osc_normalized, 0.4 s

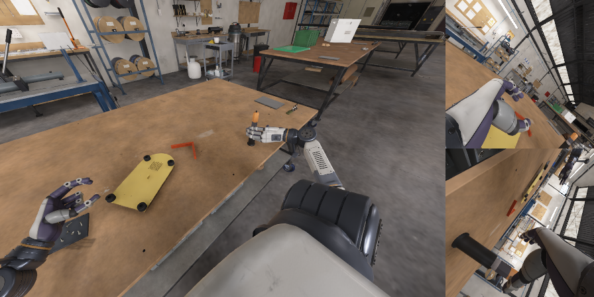R 423 -629 150, 91 -38 -16, 36 93 -11, 96, tips 16 -12 123, 21 106 124, 4 106 125, -13 107 121, -28 104 102. L 560 46 202, 0 -100 0, -97 0 -26, 47, tips 15 -16 125, 24 -78 126, 7 -78 125, -10 -41 66, -21 -39 59. Base. Head -45 42. Camera 109 -59 586, 53 -53 -67, -71 -71 0

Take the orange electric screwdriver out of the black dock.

[0.081, -0.129, 0.011, -0.044, -0.095, 0.006, -1.00, 0.000, 0.000, 0.000, 0.000, 0.000, 0.000, 0.000, 0.000, 0.000, 0.000, 0.000, 0.000, 0.000, 0.000, 0.000, 0.000, 0.000, 0.000, 0.000, 0.000, 0.000, 0.02, 0.000, 0.000, 0.000, 0.000, 0.000, 0.000, 0.000, 0.000, 0.000, 0.000, 0.000, 0.000, 0.000, 0.000, 0.000, 0.000, 0.000, 0.000, 0.000, 0.000]
